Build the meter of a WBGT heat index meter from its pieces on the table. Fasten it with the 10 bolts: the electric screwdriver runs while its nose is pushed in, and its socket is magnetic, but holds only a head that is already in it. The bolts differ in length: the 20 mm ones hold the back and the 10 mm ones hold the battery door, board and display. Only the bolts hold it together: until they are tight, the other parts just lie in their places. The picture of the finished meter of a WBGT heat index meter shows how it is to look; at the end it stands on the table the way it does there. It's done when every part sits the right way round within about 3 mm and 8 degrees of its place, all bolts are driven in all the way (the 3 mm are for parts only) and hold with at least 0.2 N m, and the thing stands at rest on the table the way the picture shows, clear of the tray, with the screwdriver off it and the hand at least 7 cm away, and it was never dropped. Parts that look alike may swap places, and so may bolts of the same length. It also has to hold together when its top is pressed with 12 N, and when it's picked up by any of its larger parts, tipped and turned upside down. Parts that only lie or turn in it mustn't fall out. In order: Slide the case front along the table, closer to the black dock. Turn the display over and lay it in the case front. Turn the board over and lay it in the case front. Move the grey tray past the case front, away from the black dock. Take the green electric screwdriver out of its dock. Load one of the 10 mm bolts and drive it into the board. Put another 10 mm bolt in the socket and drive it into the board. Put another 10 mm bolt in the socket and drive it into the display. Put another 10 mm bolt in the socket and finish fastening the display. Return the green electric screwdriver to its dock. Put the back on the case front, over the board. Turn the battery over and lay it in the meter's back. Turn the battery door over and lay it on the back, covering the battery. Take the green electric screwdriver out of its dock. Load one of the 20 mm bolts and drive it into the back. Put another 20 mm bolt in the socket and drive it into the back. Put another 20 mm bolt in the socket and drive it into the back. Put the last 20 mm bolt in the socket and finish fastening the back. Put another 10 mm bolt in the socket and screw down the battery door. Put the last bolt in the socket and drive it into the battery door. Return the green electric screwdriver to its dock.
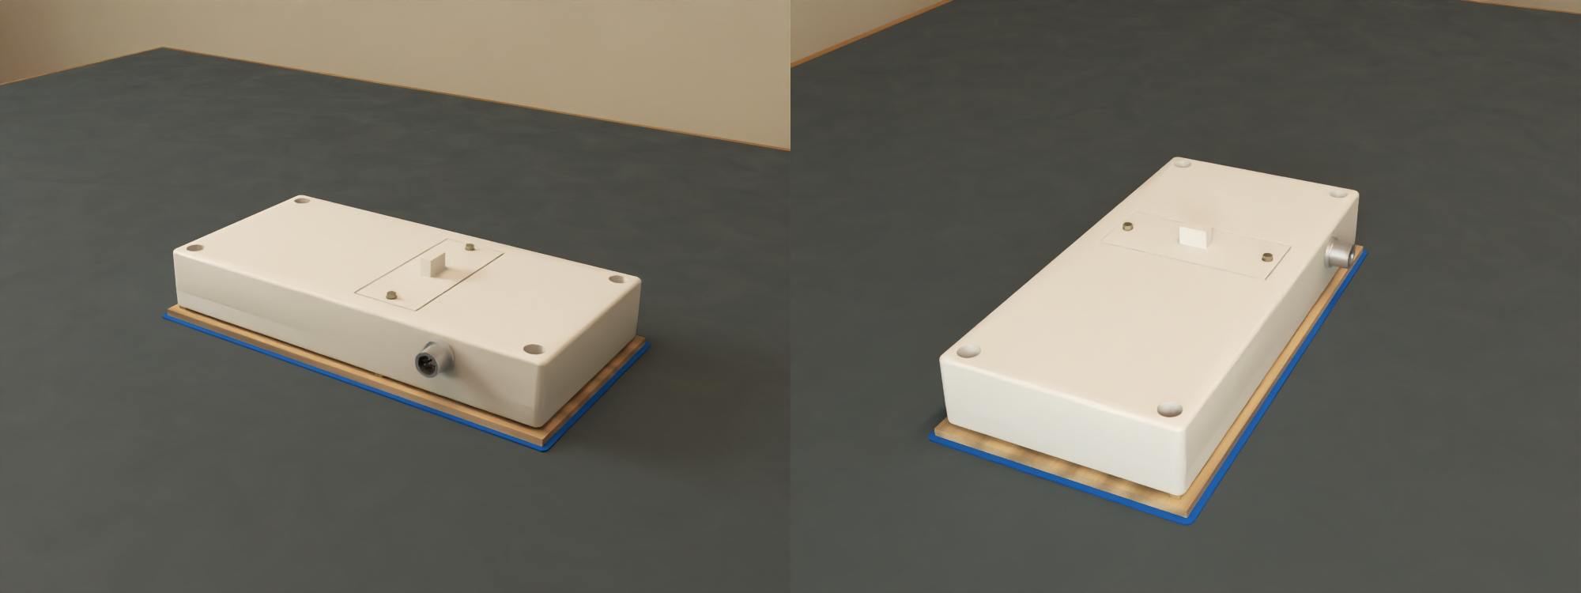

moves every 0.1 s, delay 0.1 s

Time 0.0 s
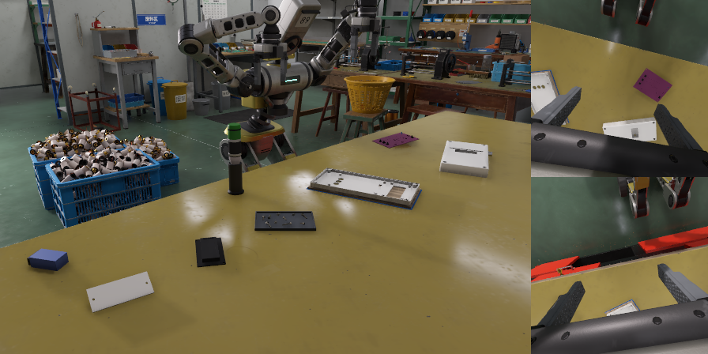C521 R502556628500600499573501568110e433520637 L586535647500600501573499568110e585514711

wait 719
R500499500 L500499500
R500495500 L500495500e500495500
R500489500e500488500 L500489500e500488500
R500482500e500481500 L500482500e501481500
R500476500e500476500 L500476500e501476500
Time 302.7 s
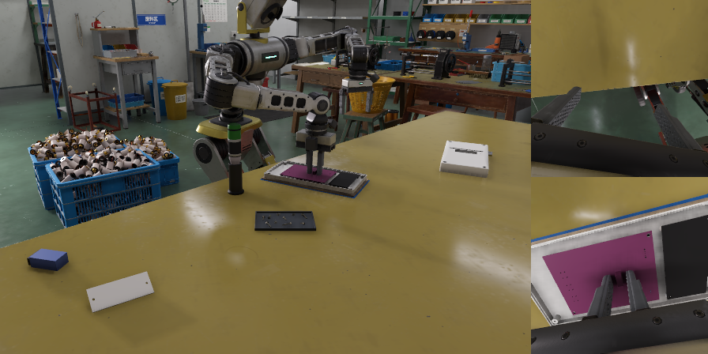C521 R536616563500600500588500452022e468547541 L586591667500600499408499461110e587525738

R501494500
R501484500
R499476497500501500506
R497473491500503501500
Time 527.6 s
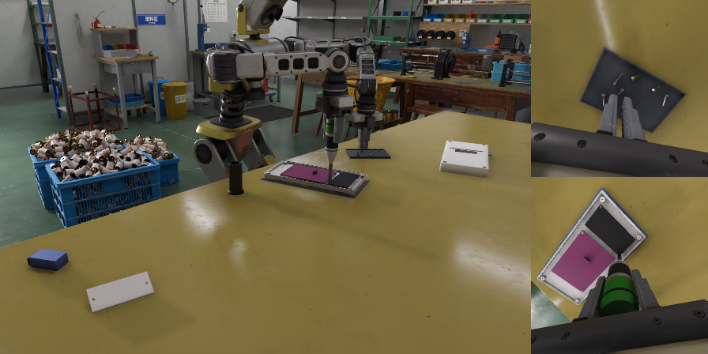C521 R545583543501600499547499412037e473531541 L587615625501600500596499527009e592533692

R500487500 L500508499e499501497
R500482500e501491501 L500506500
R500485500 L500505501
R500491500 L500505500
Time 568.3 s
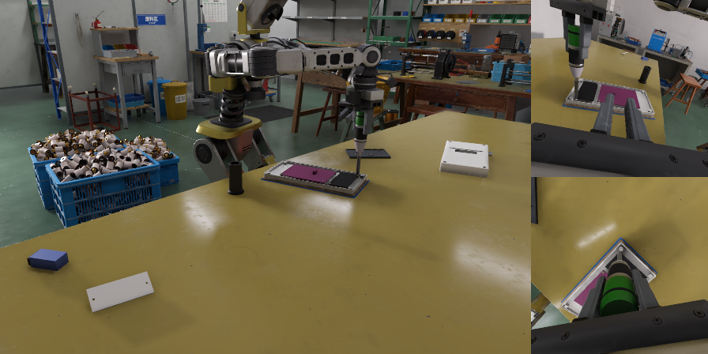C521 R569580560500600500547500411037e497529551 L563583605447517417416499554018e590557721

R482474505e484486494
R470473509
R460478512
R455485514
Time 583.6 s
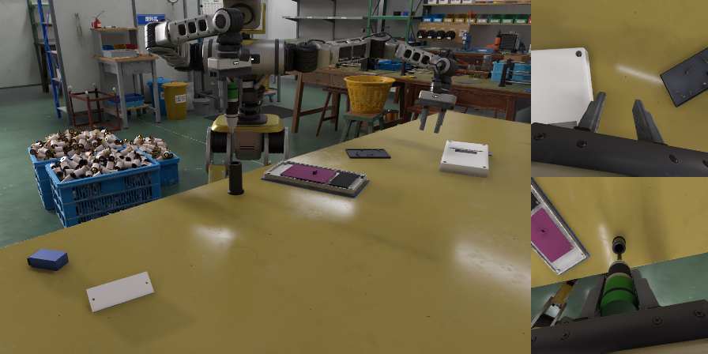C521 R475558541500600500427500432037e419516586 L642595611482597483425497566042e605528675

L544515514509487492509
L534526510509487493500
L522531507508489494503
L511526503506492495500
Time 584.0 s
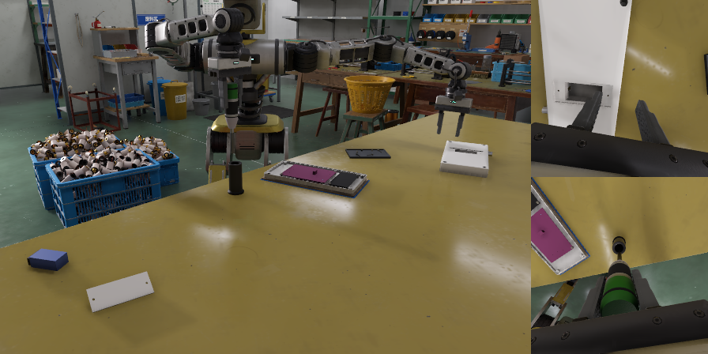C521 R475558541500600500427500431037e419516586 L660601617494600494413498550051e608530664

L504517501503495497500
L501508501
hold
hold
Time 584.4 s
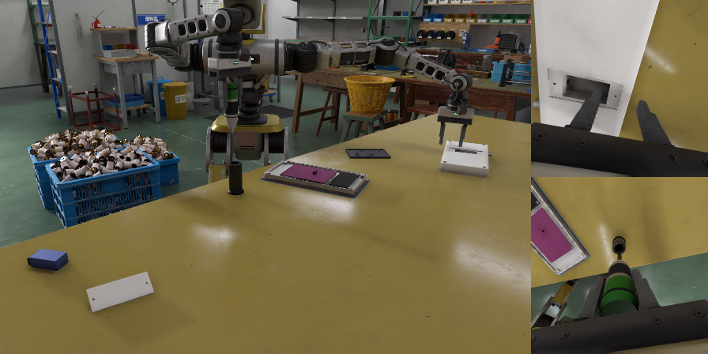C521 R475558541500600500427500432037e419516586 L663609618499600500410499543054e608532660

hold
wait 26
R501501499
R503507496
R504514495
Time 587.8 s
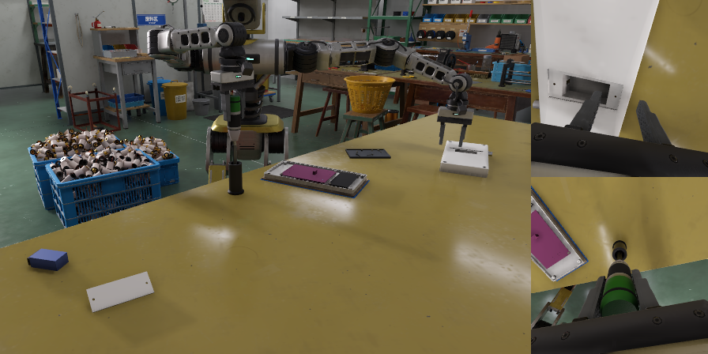C521 R476568539500600500427500432037e421520585 L663609618499600500410499543054e608532660

R500524501
R499523501
R500522500
R500519500
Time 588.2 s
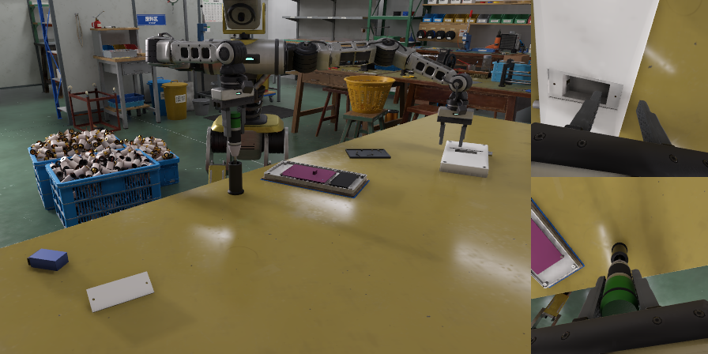C521 R476579539500600500427500432037e419525584 L663609618499600500410499543054e608532660

R500513500
R500508500
R500505500
R500504501
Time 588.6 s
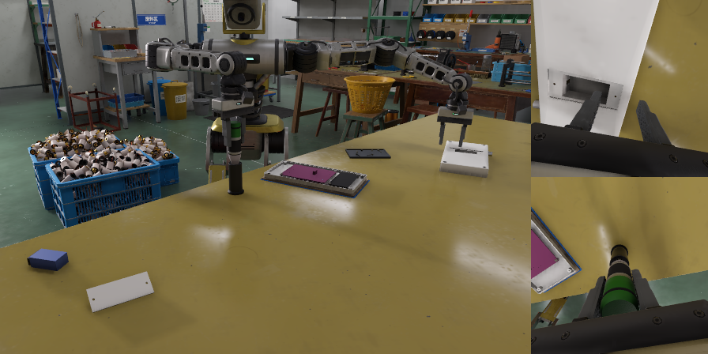C521 R476585539500600500427500432037e419529583 L663609618499600500410499543054e608532660

R500502501
hold
R500499500
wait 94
L500501500
L500506500501500500500
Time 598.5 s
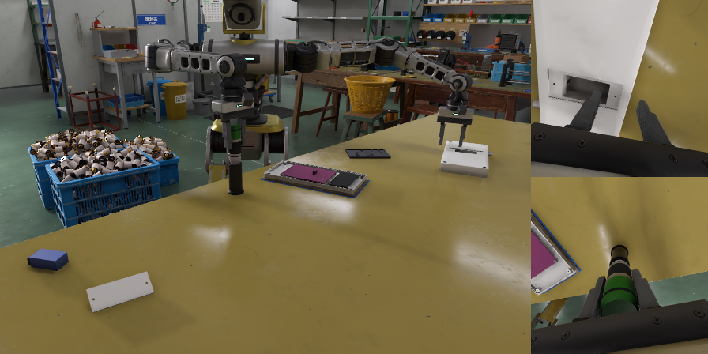C521 R476586539501600500427500432037e419530583 L663609618499600500410499543054e608532660

L501511501501500499500
L501514501
L501513501
L500512500
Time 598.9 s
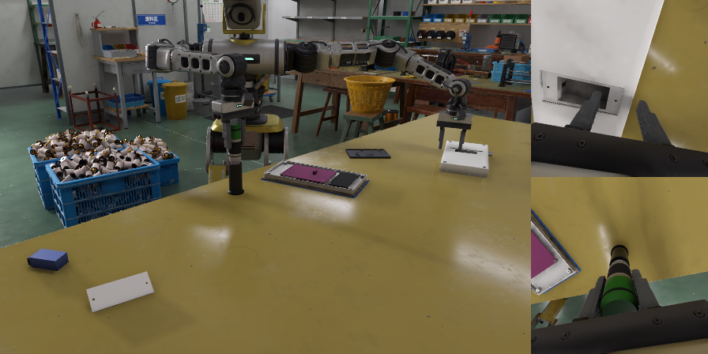C521 R476586539501600500427500432037e419530583 L664614619499600501410499543054e609533658

L500511500
hold
L500502500
L500500500
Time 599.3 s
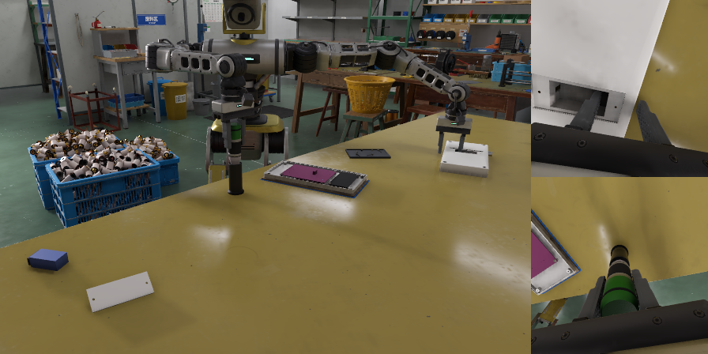C521 R476586539501600500427500432037e419530583 L664618619500600501410499543054e609534656

L500500500500500500460
L500500500500500500460
L500500500500500500461
hold
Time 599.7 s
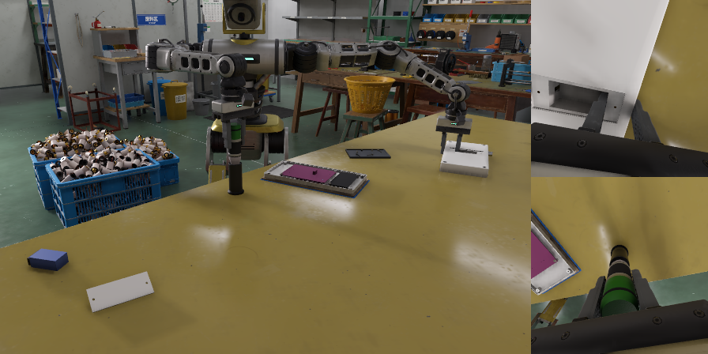C521 R476586539501600500427500432037e419530583 L664618619499600501410499543035e609534656

hold
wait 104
R500500500500500500521 L500496500
L500487500
L496480498500498501500
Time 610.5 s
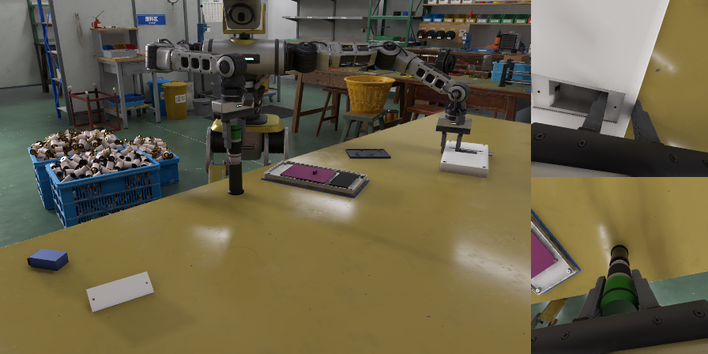C521 R476586539501600500427500432046e419530583 L664617619499600501410499543035e609534656

L489476496500495502500
R500496500 L478477491500492503500e499494516
R500488500 L465479487501488504500
R500479501 L457482483503485505500
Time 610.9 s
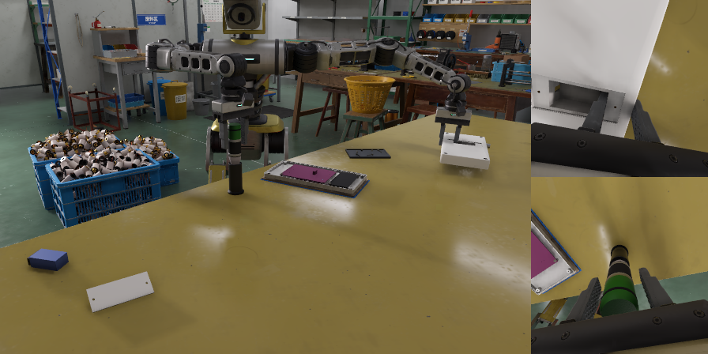C521 R476585539500600500427500432058e419529583 L658608617496600502407496536035e608532661

R499473501 L454484481504484505500
R499470500 L453486480503485504500
R498469501 L453489480504485503500
R491475506 L453492480504484502500
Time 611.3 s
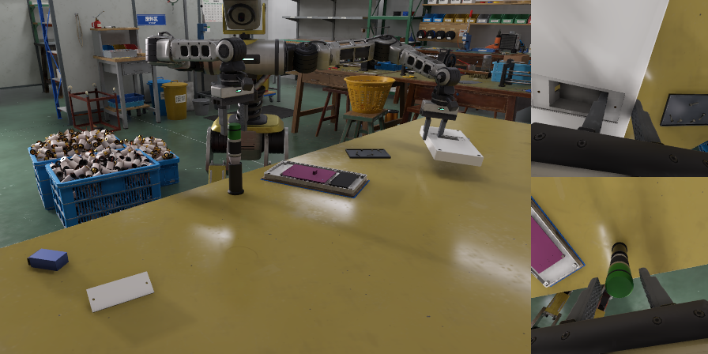C521 R476574539501600500427500431058e420524584 L639601609489599505402489513035e608529665

R480487514 L453495480504485501500
R470499521 L453496481504485500500e501506493
R465510524500500500500e455500510 L452496480504485500500
R464516526 L452497479504486499500
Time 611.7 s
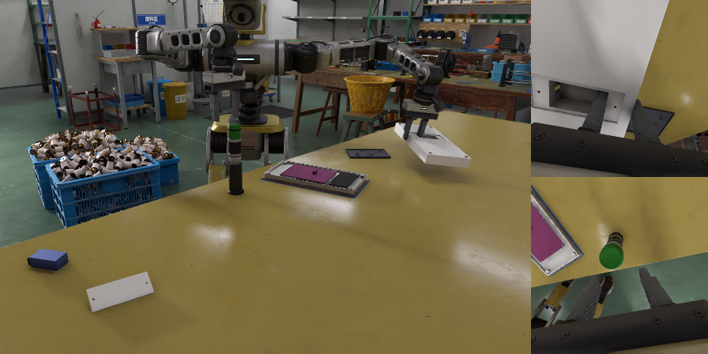C521 R468568544501600499427500431058e409521586 L619599600486599509401487489035e608529663

R464517527 L453497480504486498500
R463518526 L453498480503485497500
R464517526 L453497480503485496500
R464517527 L453497479502486496500
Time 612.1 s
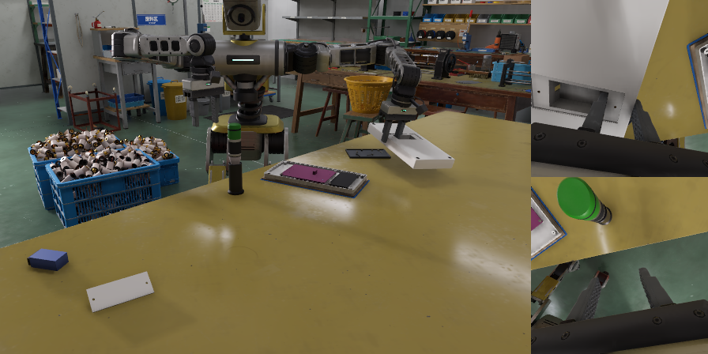C521 R453575555501600499427500431058e390523592 L598598591486598512406491467035e609533655

R464518527 L453497479501486496500
R464518526 L454497479501485496500e496512467
R464517526 L454497479500485495500
R466516525 L454497479499485495500
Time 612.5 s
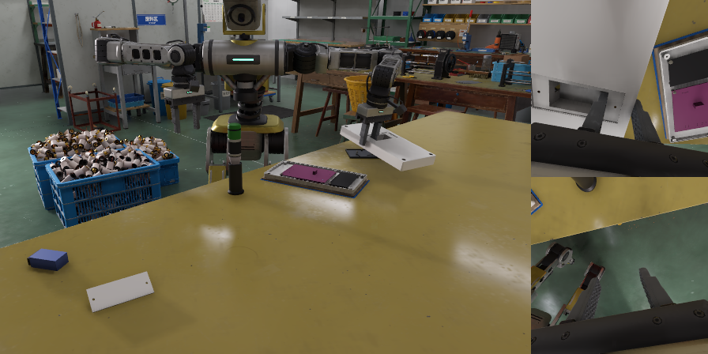C521 R437583567500600499427500432058e373527603 L577597582490599512416498446035e608539642

R468516523 L454497479498485495500e488513461
R474513518 L455497479498485495500
R482508513 L457498479497484495500
R490504508 L461503482496484496500
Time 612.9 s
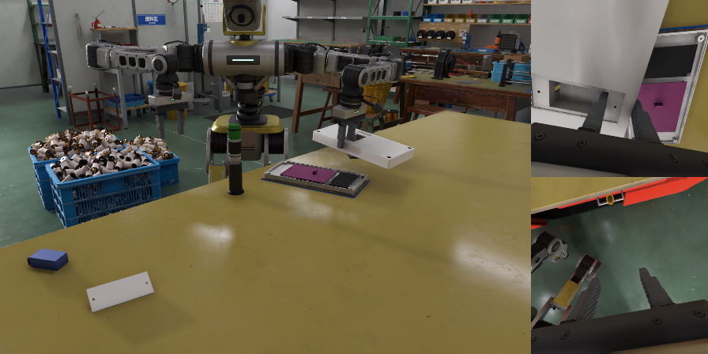C521 R423589577501600499427500432058e362532616 L557596572495600508430502428035e603545625

L468510485495485497500
L477514489496488497500
R500500500 L488514493497491498500
R499500500 L496510497498495499500
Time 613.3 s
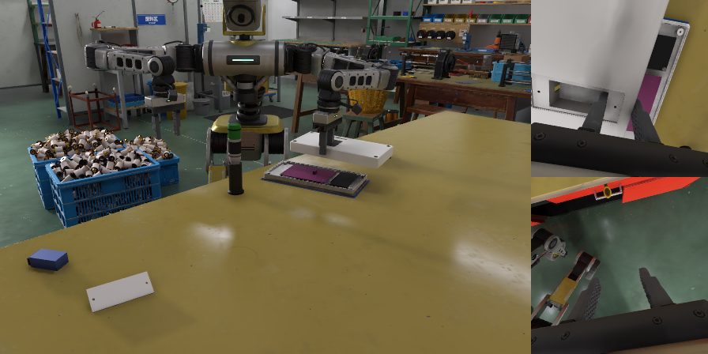C521 R421590579500600499427500431058e360532619 L543600565499600501448500415035e596549614

L500505500
hold
hold
hold
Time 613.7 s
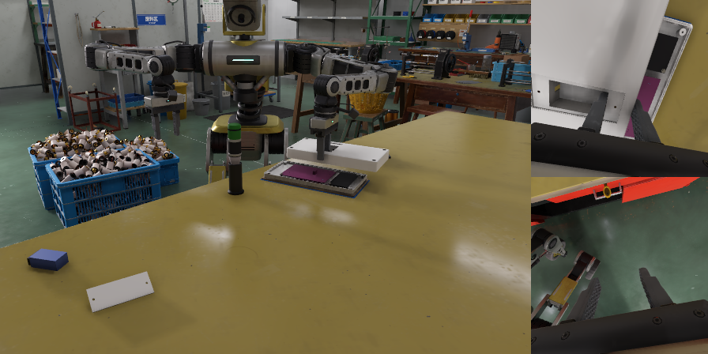C521 R420590579500600500427500431058e360532619 L542603564500600499452499412035e595550613

hold
hold
L500499500501499499500
hold
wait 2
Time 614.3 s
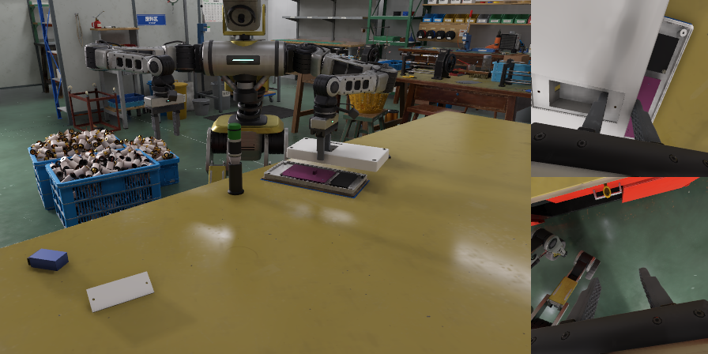C521 R420590579500600500427500431058e360532619 L542603564500600499452500412035e595550613

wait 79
L494499497500500500500
L486500493
L479502489500500501500
L474502486499500501500
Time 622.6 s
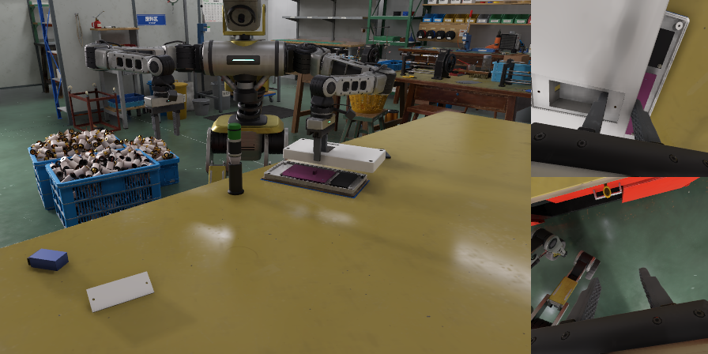C521 R420590579500600500427500431058e360532619 L538603562500600499453499412035e593551611

L472502486499500501500
L472502486499500501500
L478505489
L485509493
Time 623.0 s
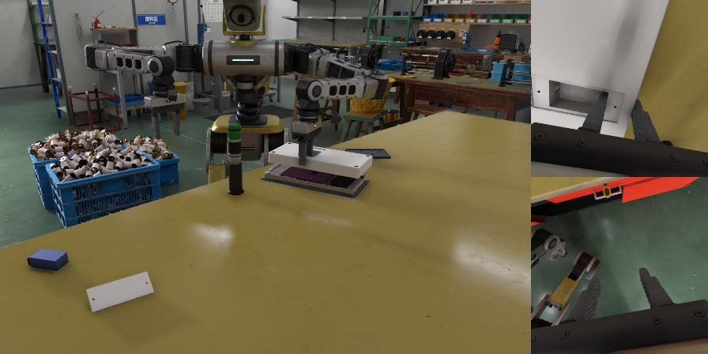C521 R420590579500600500427500431058e360532619 L526605556498600497453497412035e585554602

L492511496
L497510498
L500507500
L500504501
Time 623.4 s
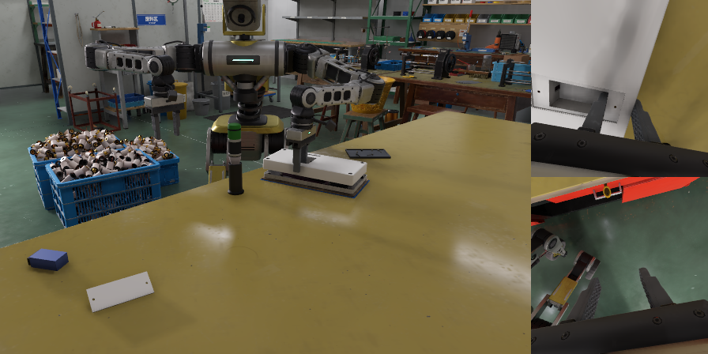C521 R420590579500600500427500431058e360532619 L523609554497600497453496412035e582556599

L500502500
L500502500
L501502500
L501502500
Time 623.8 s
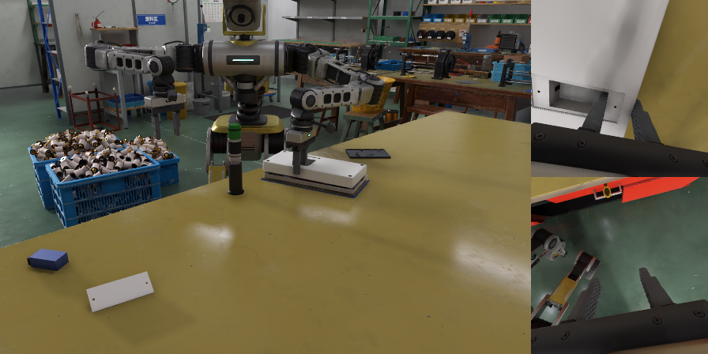C521 R420590579500600500427500431058e360532619 L523611554497600497453496412035e582557600

L500502500
L500503501
L501502500
L503502498
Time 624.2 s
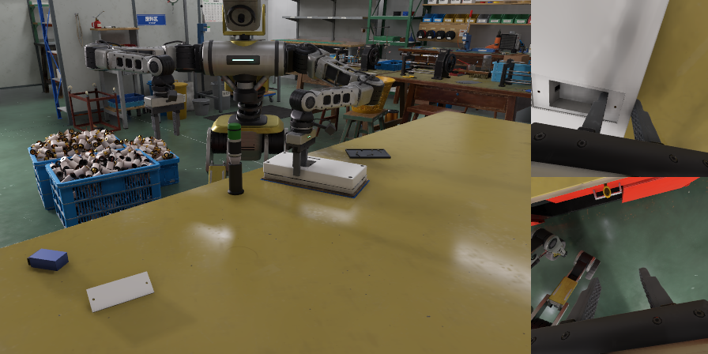C521 R420590579500600500427500431058e360532619 L523612554498600498452498412035e581557600

L504501498499500501500
L504501499
L503500500
L503500501499500500500
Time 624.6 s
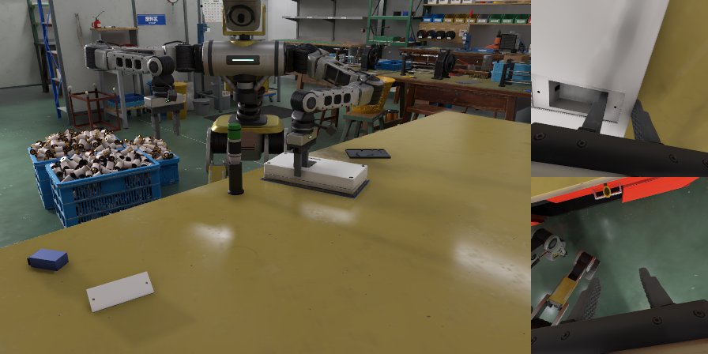C521 R420590579500600500427500432058e360532619 L524612554498600498453497412035e582557600

L503501503
hold
L502503502501500499500
L502506502502500498500
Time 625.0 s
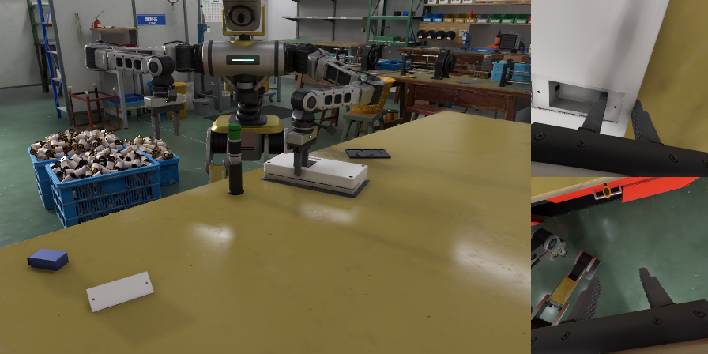C521 R420590579500600500427500432058e360532619 L524612554498600497452496412035e582557600

L501505501502500498500
L501504501501500499500
L500503500
hold
hold
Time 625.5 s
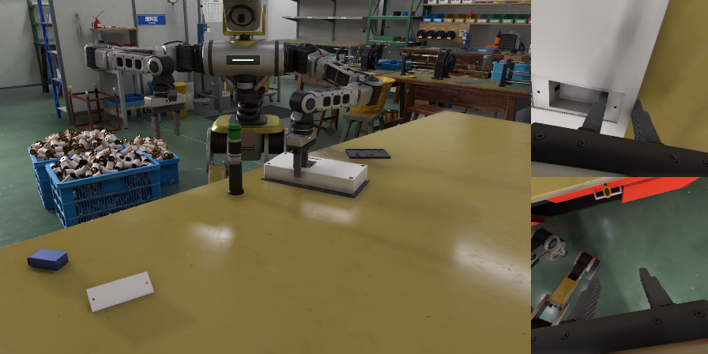C521 R420590579500600499427500431058e360532619 L524613554499600499452499412035e581557599

hold
hold
hold
hold
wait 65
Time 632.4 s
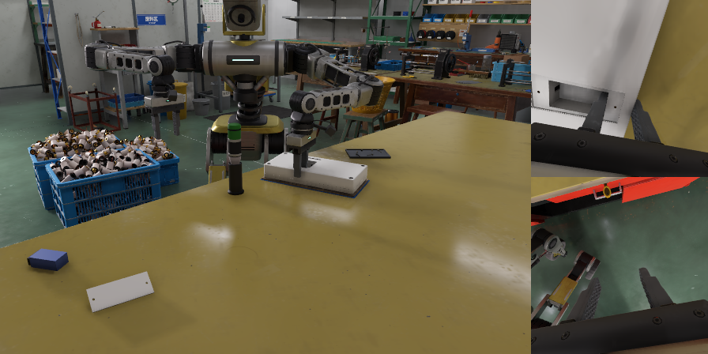C521 R420590579500600499427500431058e360532619 L524613554499600499452499412035e581557599

hold
hold
hold
hold
hold
hold
hold
hold
hold
hold
hold
hold
hold
hold
hold
hold
hold
hold
hold
L500503500501500501500
hold
L501503500
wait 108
L500503500
L500503501
L499503501
hold
L499503501501499501500
L499504501
L500505501
hold
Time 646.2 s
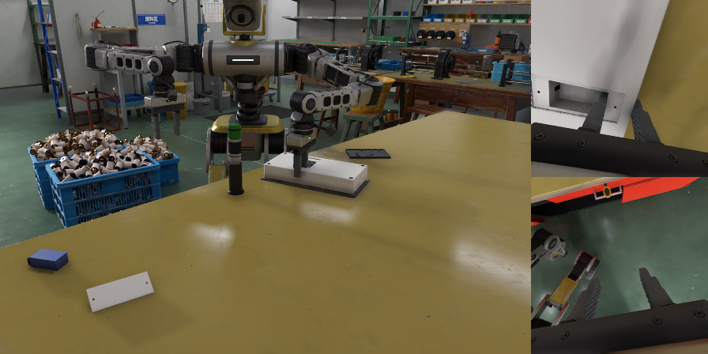C521 R420590579500600499427500431058e360532619 L524613554499600500452499412035e581557599

hold
hold
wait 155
R500494499 L500504500500500501515
R500484499e500490500 L500502500500500500500
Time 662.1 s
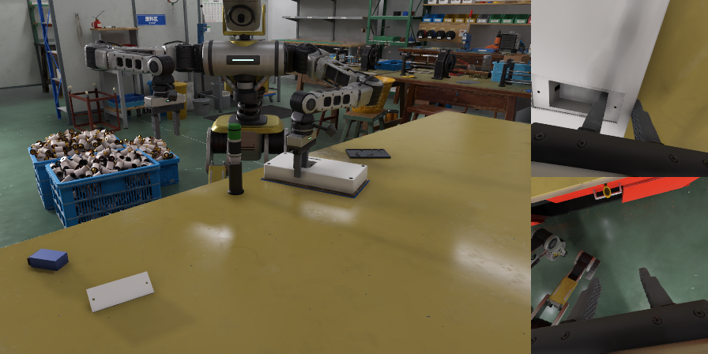C521 R420590579500600500427500431058e360532619 L524613554499600500453499412038e581557599

R500470499 L500498500
R500457500
R500453501 L500496500
R500454501 L500487499
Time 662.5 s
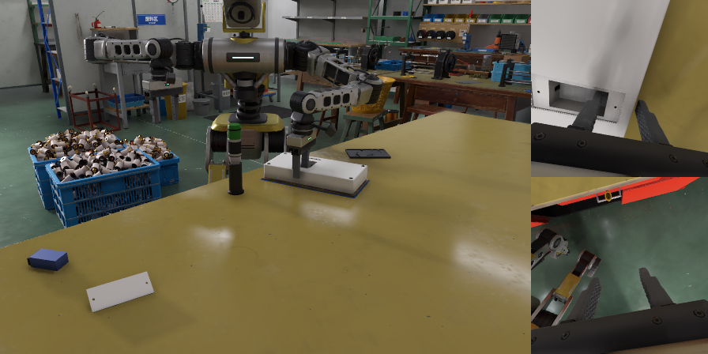C521 R420575579500600499427500432058e360527619 L524613554499600500452500412050e580556599

R499463501 L500478500
R499475500 L501473500
R500486500 L501468502
L502463503
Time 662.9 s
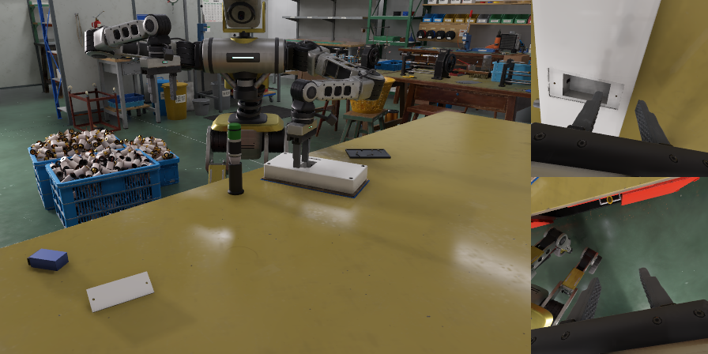C521 R420561579500600499427500431058e361522619 L524603554499600500452499412050e581553599

R500499500 L503459505
L503457507
L503456510
L504457514e508470503
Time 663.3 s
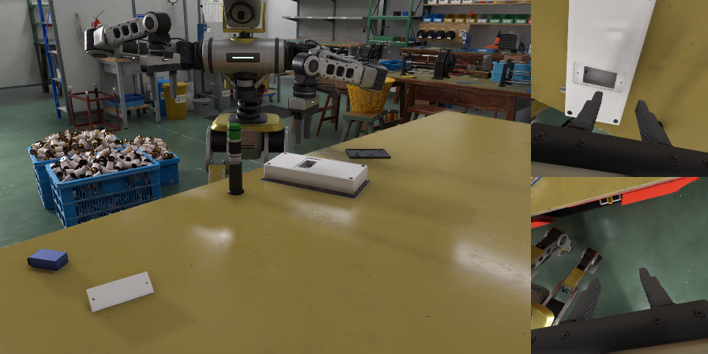C521 R420560579500600500427500431058e361521618 L525585557499600500453499412050e583546598

L507462520e514467509
L511469529e518473517
L512475532501500501500
L511476528e515486518
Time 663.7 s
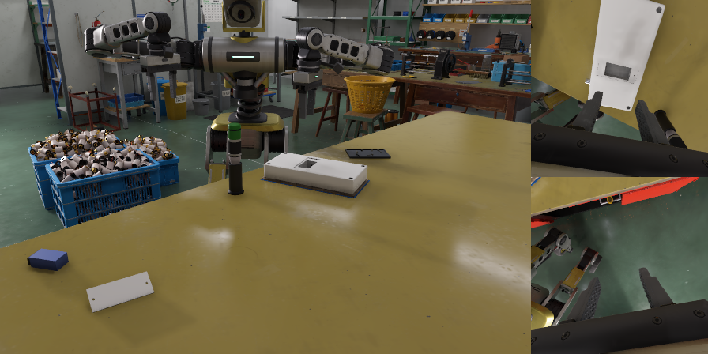C521 R420560579500600500427500431058e361521618 L529569567499600499453499412050e588534602

Re501502502 L508481521
L505484513e505491508
L503490507
hold
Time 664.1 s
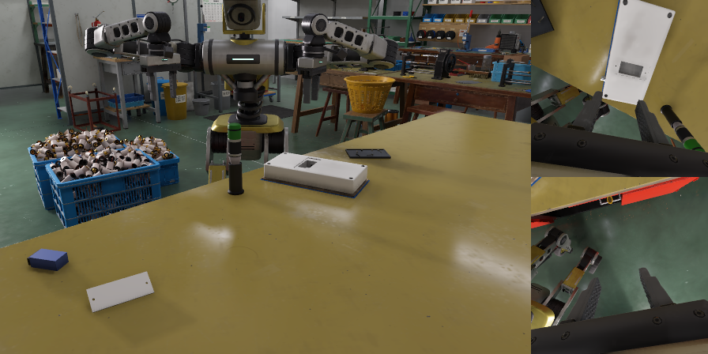C521 R420560579500600500427500432058e361521619 L532561575498600500453499412050e593529608

L500500500
hold
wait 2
B500500497
R498500502500501500500 L497500498500501500500 B500500490
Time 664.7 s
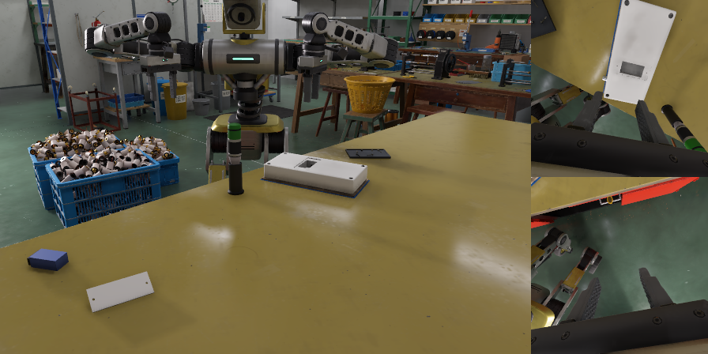C521 R420560579500600500427500431058e361521619 L532561575498600500453499412050e593529609

R493500505500502500500 L492500496500502500500 B500500479
R488500508500503500500 L487500494500503500500 B500500467
R486500510500505500500 L484500493500505500500 B500500456
R486500512500505500500 L484500493500505500500 B500500447
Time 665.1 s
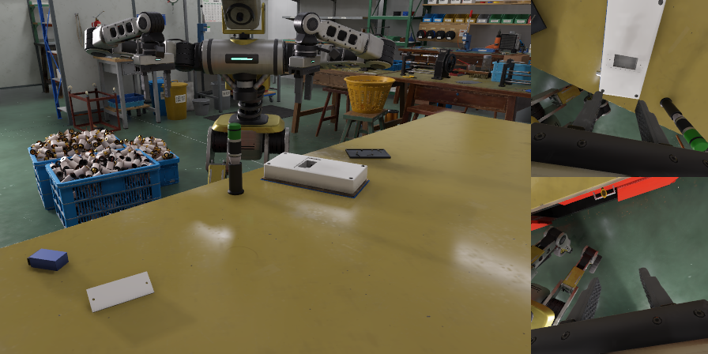C521 R412560585500600500421500438058e357521629 L523561571498600500445499416050e587528599

R487500512500504500500 L484500494500504500500 B500500439
R490500511500504500500 L485500496500504500500 B500500433
R492500510500504500500 L488500498500504500500 B500500428
R494500508500503500500 L490500499499503500500 B500500424
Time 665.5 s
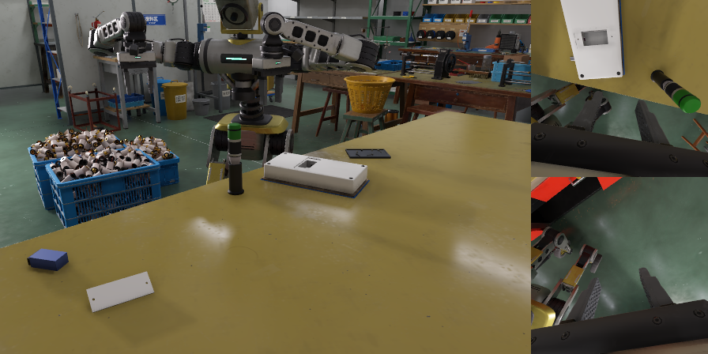C521 R394560604500600499409500460058e350523659 L498561563498600501426499433050e566528577

R496500507500502500500 L492500499 B500500422
R498500505 L495500500500501500500 B500500422
B500500424
R500500499 L502500500 B500500428
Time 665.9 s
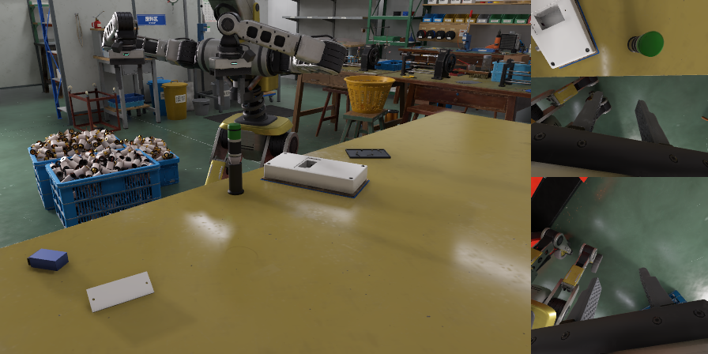C521 R380560629500600499401500485058e351525693 L469561562498600501411499455050e539527558

R501500496501499500500 L504500499500499500500 B500500434
R502500493501498500500 L507500498500498500500 B500500441
R503500490500498500500 L510500497500497501500 B500500448
R503500488500497500500 L512500497500497501500 B500500457
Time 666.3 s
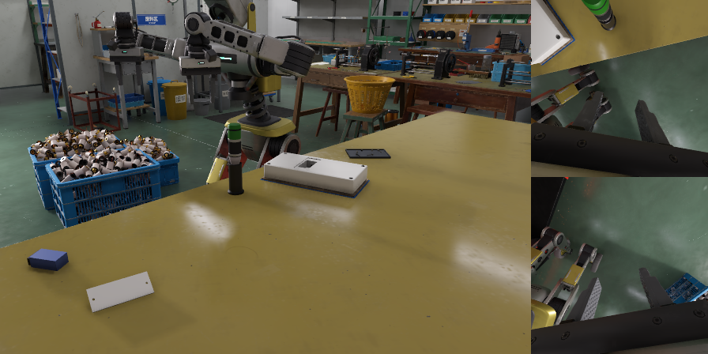C521 R374560648500600500400500504058e359524717 L449561566499600502404500473050e517528548

R502500486500496500500 L513500496500496500500 B500500468
R502500483500495500500 L515500495500496500500 B500500480
R503500482500495500500 L517500494500495500500 B500500491
R503500482500496501500 L518500494500495500500
